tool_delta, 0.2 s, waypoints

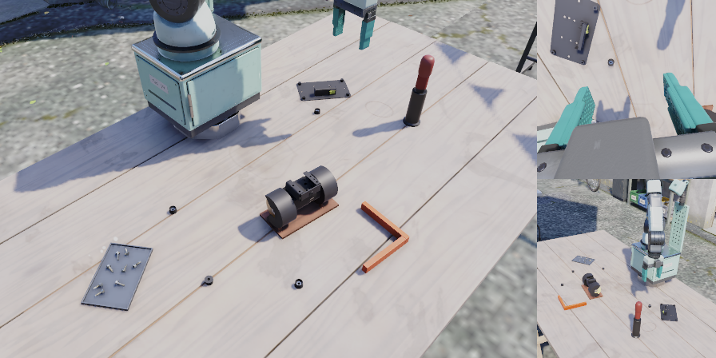R 203 572 1071, 1 100 0, 63 0 -77, 80. Camera 814, 0 71 71, 100 1 0

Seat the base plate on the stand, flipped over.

R505484519500500481500
